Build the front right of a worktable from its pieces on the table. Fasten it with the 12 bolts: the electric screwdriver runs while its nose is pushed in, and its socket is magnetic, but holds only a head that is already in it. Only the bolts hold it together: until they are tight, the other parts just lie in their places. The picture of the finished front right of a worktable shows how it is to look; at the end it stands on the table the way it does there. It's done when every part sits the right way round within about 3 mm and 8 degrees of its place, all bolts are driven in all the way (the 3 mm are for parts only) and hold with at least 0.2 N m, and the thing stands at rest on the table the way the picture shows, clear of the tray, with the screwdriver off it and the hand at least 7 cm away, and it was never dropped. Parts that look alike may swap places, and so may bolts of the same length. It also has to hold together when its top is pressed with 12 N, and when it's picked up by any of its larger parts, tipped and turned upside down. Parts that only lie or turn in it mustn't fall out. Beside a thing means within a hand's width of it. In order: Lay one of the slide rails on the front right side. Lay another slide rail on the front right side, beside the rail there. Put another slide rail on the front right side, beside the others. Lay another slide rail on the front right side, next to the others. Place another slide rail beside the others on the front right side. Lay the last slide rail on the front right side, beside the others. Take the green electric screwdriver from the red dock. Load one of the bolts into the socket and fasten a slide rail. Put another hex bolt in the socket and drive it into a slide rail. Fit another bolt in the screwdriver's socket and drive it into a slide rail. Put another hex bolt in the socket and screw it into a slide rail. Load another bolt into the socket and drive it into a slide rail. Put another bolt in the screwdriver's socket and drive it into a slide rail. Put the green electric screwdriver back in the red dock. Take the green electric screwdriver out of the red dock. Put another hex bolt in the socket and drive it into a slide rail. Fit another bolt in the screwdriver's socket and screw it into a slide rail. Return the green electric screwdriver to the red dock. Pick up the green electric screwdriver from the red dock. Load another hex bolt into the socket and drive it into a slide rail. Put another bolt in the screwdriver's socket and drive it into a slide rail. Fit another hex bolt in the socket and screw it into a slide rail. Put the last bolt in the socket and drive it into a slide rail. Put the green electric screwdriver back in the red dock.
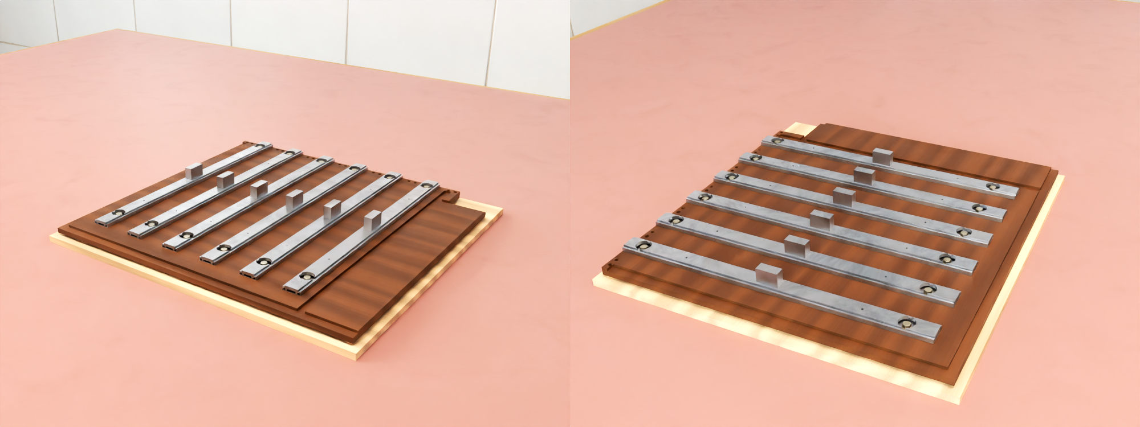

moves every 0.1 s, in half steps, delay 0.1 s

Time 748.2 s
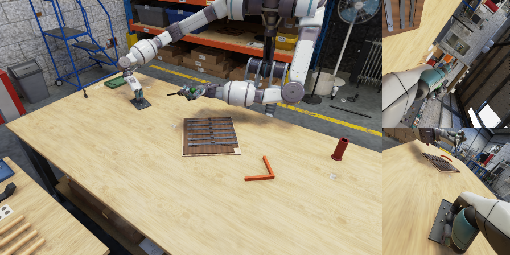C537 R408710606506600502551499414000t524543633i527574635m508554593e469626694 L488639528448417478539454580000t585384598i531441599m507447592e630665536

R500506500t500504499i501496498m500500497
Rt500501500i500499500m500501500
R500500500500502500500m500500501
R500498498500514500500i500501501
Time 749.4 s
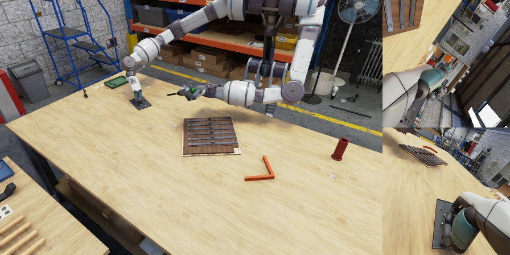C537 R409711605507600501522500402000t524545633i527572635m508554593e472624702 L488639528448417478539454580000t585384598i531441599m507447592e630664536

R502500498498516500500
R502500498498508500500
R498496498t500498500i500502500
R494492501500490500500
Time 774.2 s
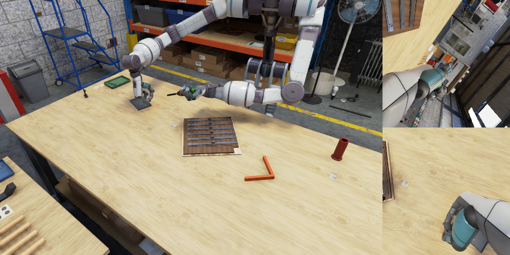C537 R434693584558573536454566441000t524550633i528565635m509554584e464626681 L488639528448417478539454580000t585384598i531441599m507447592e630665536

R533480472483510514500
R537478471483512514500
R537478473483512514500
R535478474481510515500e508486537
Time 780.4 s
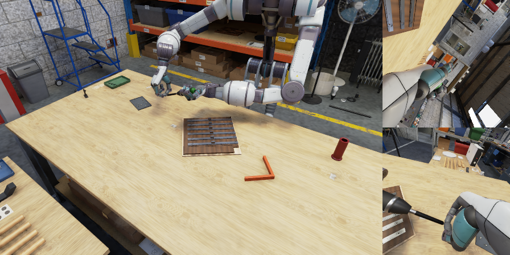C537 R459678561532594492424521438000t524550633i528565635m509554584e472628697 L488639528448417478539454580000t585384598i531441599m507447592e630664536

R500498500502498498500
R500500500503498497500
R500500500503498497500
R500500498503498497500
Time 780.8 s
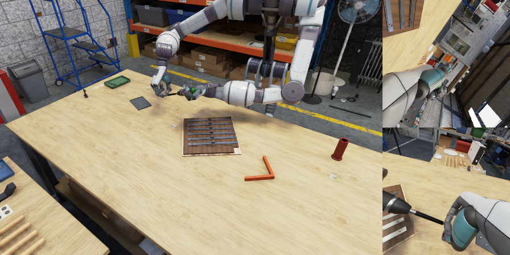C537 R459678561534594495425523438000t524550633i528565635m509554584e471628696 L488639528448417478539454580000t585384598i531441599m507447592e630664536

hold
R500498500502500498500
R502500500503498497500
R502500498503498497500
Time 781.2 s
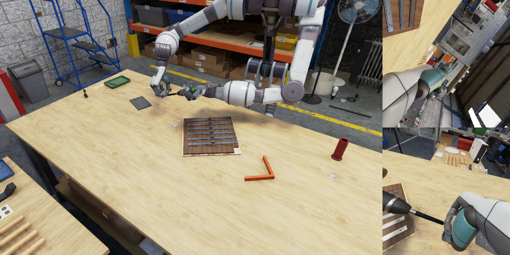C537 R459678561536593497426526437000t524550633i528565635m509554584e470627695 L488639528448417478539454580000t585384598i531441599m507447592e630664536

hold
hold
hold
hold
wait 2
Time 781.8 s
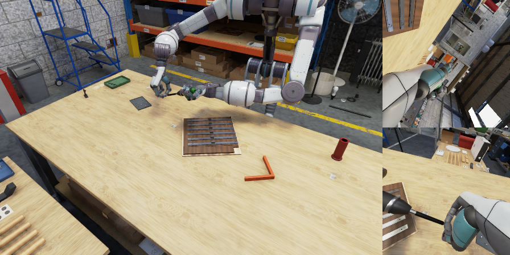C537 R459678561537593498427528437000t524550633i528565635m509554584e470627694 L488639528448417478539454580000t585384598i531441599m507447592e630664536

R498500502497502503500
R497500505495502505500
R495502507497502505500
R495504507
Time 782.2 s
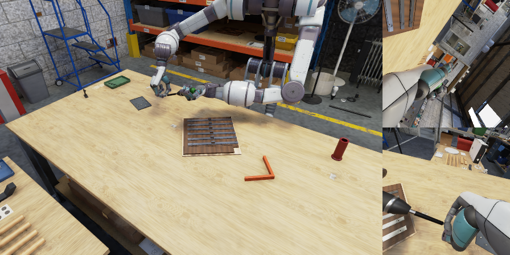C537 R459678561535594496426525437000t524550633i528565635m509554584e470627695 L488639528448417478539454580000t585384598i531441599m507447592e630664536

R495504505
hold
R500500500
hold
hold
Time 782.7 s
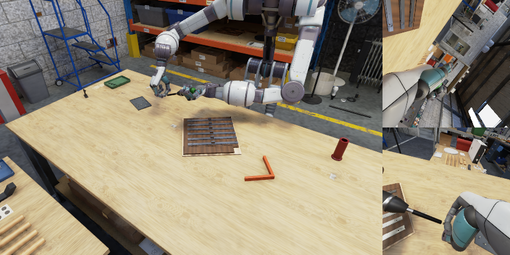C537 R458679562534594496426524438000t524550633i528565635m509554584e471627697 L488639528448417478539454580000t585384598i531441599m507447592e630664536

hold
hold
hold
hold
hold
hold
hold
hold
hold
hold
hold
hold
hold
hold
hold
hold
hold
hold
hold
hold
hold
hold
hold
hold
hold
hold
hold
hold
hold
hold
Ri500499500
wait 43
R500500500498500500500
R502498500495502503500
R506496499493504506500
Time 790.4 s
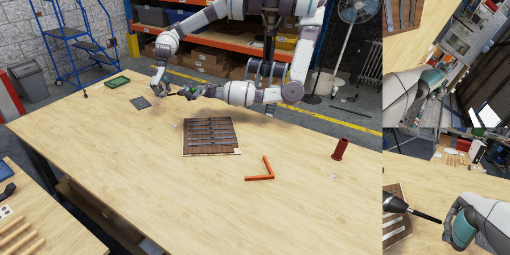C537 R458679562534594495426523437000t524550633i528565635m509554584e471627697 L488639528448417478539454580000t585384598i531441599m507447592e630664536

R506496499493504506500
R505496497495504505500
hold
R502500498
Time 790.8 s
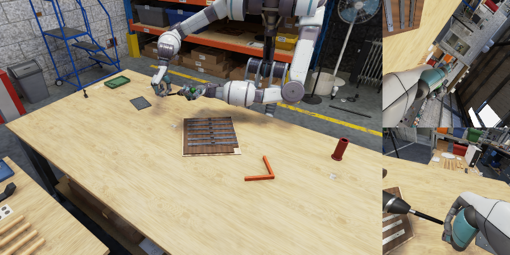C537 R459678561530595490423518439000t524550633i528565635m509554584e473628699 L488639528448417478539454580000t585384598i531441599m507447592e630664536

R500500498502498498500
R500500498
R500500498502498498500
R500500500503498497500
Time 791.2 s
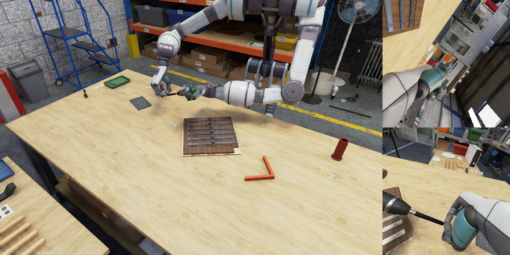C537 R459678561531595491424519438000t524550633i528565635m509554584e472628698 L488639528448417478539454580000t585384598i531441599m507447592e630664536

R500498502503498497500
R502500502503498497500
R502500500
R500500498503498497500
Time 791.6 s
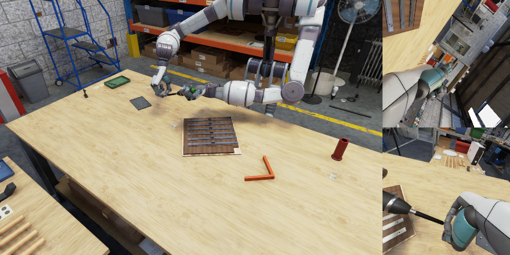C537 R459678561533594494425522438000t524550633i528565635m509554584e471628697 L488639528448417478539454580000t585384598i531441599m507447592e630664536

hold
R500498498502498498500
R500498500503498497500
hold
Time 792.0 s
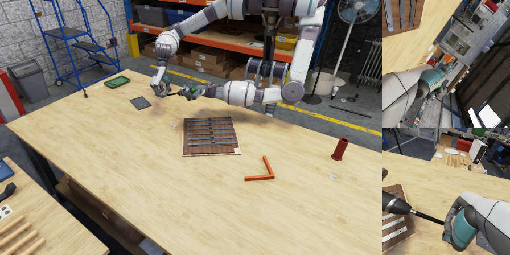C537 R459678561535594496426525437000t524550633i528565635m509554584e471628696 L488639528448417478539454580000t585384598i531441599m507447592e630664536

hold
hold
R500500500
hold
hold
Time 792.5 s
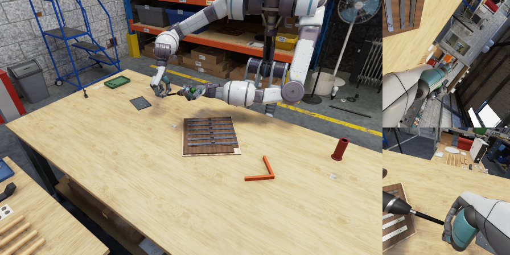C537 R459678561536593497427526437000t524550633i528565635m509554584e470627695 L488639528448417478539454580000t585384598i531441599m507447592e630664536

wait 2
R502498500
hold
R502498498
R502500498
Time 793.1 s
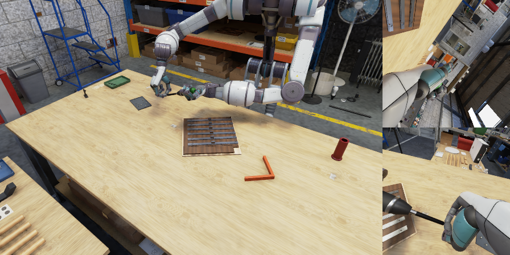C537 R459678561536593497427526437000t524550633i528565635m509554584e470627695 L488639528448417478539454580000t585384598i531441599m507447592e630664536

hold
R500500500
R498500502
R495502505
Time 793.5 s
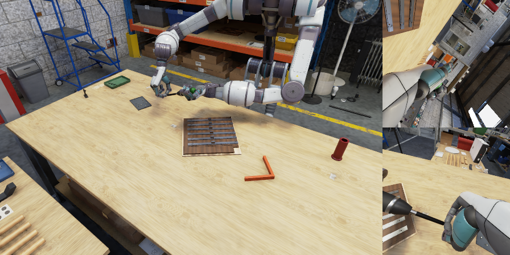C537 R459678561536593497427526437000t524550633i528565635m509554584e470628694 L488639528448417478539454580000t585384598i531441599m507447592e630664536

R493504508
R493506508t500502499i500498499
R493506508
R495504507
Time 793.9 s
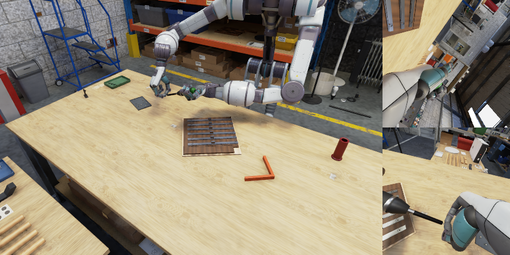C537 R458679562536593497427526437000t524550633i528565635m509554584e470627696 L488639528448417478539454580000t585384598i531441599m507447592e630664536

Rm500501499
hold
hold
hold
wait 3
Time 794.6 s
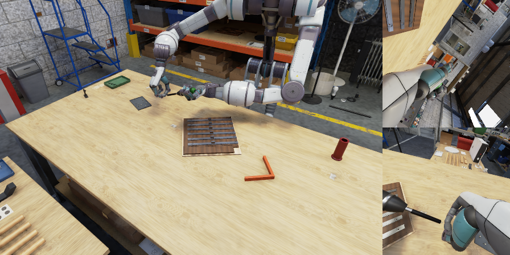C537 R457679563536593497427526437000t524550633i528564635m509555583e470627696 L488639528448417478539454580000t585384598i531441599m507447592e630664536

hold
hold
hold
hold
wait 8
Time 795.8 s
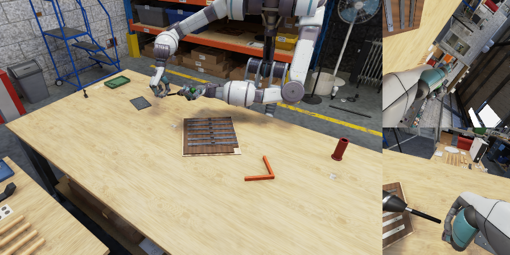C537 R457679563536593497427526437000t524550633i528564635m509555583e470627696 L488639528448417478539454580000t585384598i531441599m507447592e630664536

hold
hold
hold
hold
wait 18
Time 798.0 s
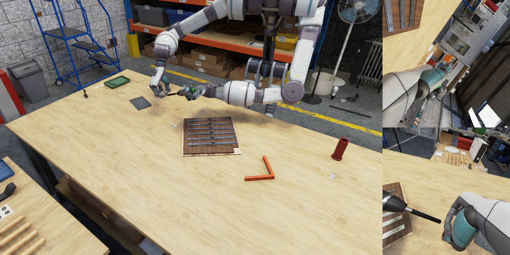C537 R457679563536593497427526437000t524550633i528564635m509555583e470627696 L488639528448417478539454580000t585384598i531441599m507447592e630664536

hold
hold
hold
hold
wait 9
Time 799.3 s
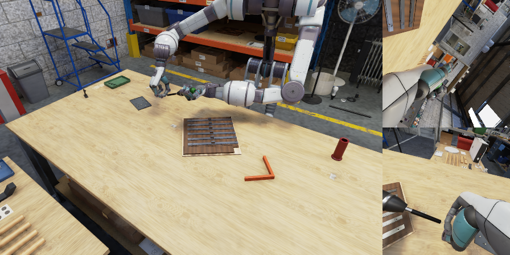C537 R457679563536593497427526437000t524550633i528564635m509555583e470627696 L488639528448417478539454580000t585384598i531441599m507447592e630664536

hold
hold
hold
hold
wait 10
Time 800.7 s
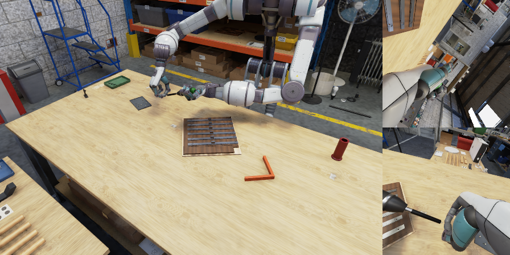C537 R457679563536593497427526437000t524550633i528564635m509555583e470627696 L488639528448417478539454580000t585384598i531441599m507447592e630664536

hold
hold
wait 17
R498500500t501504498i501497498m500500501 L500498502500500500500
R493504506t501507496i501494496m500499500 L501500504495504497500
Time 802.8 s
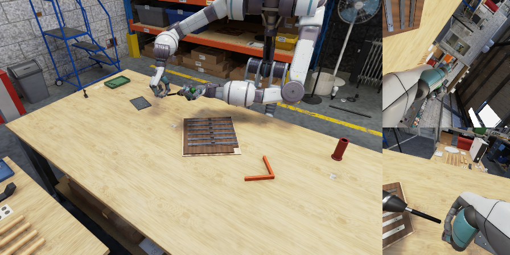C537 R457679563536593497427526437000t524550633i528564635m509555583e470627696 L488639528448417478539454580000t585384598i531441599m507447592e630664536

R490508508500496500500t501508496 L502502508489508494500
R493512504498490502500t500503498i500498499m500500502 L503500512482512492500
R498512498497486507500t500496499i499505500m500498505 L504502518477516491500
R501514494498482509500t500492500i499509501m500500509 L504506520475520487500
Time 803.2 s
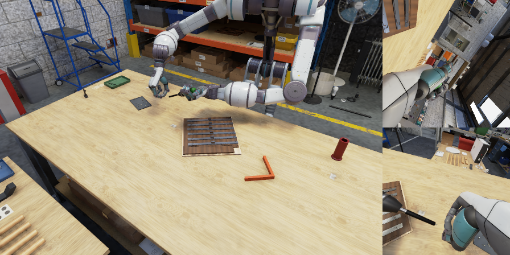C537 R456681564535594498429525435000t524551633i528564634m509554584e470626697 L488639530444418488542459581000t585384598i531441599m507447592e633663533

R502514491498478509500 L504506520472522486500
R504514489496476509500 L506504517470520486500
R504516489496476509500 L504504520470520486500
R502516489496474509500 L503504522470522486500
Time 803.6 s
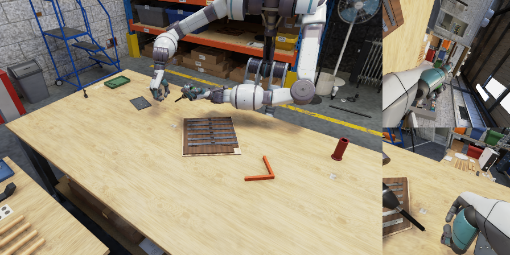C537 R456684562529596501438519424000t524543633i527573635m509554592e470626697 L488641536437423512550471582000t585384598i531441599m507447592e638656523

R502516489494474510500 L500504520470522486500
R504516489494476510500 L500502520468522487500e507444447
R506518490496476509500 L500502520468520487500
R504516491496476509500 L500500520468520487500
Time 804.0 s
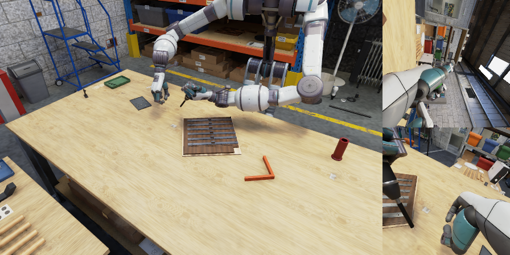C537 R456688560521598502453512413000t524543633i527573635m509554593e470626695 L489643542434435537560483578000t585384598i531441599m507447592e641647513

R502516491496476509500 L502500520470522486500
R502514491496476509500 L502500520470522486500
R502514491494474511500 L501500522468522485500
R504516491494474510500 L501500522468520485500
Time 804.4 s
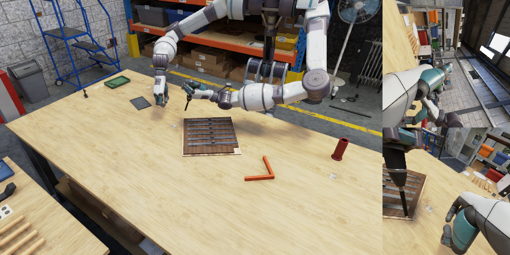C537 R456691558514599503469507405000t524543633i527573635m509554593e469626694 L489644547436451559570493571000t585384598i531441599m507447592e642635504

R504518491496476509500 L500500520468520487500
R504518491496476509500 L499500523468522487500e479420462
R504514491496478509500 L499502523470520486500
R500512492497482507500 L500508520473518488500
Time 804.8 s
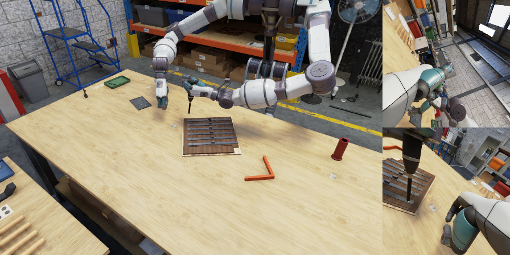C537 R457695555506600502487502401000t524543633i527573635m509554593e469627693 L489645553442472577580500560000t585384598i531442599m507447592e640622497

R503512493497486505500 L502520518477516491500
R501506494497488505500 L502526508486510493500
R501506496499490504500 L500528502493504495500
R500502498498494502500 L500516500
